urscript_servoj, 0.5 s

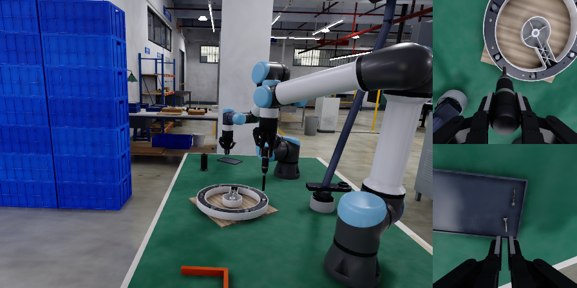R joints -59 11 126 136 90 61, 407 -731 54, 0 1 -100, 87 -49 -1, 8. L joints 48 -3 108 105 90 -81, 262 -9 245, 0 -1 -100, 77 -64 1, 29. Camera 462 1150 542, 1 -97 -23, -100 -2 3
servoj([-1.0216, 0.1901, 2.1966, 2.3742, 1.5688, 1.0608]) # right
rq_move(231) # right
servoj([0.8425, -0.0572, 1.8909, 1.8340, 1.5680, -1.4204]) # left
rq_move(168) # left

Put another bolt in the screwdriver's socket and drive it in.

servoj([-1.0172, 0.1971, 2.2056, 2.4022, 1.5728, 1.0611]) # right
rq_move(228) # right
servoj([0.8426, -0.0575, 1.8892, 1.8318, 1.5684, -1.4201]) # left
rq_move(255) # left
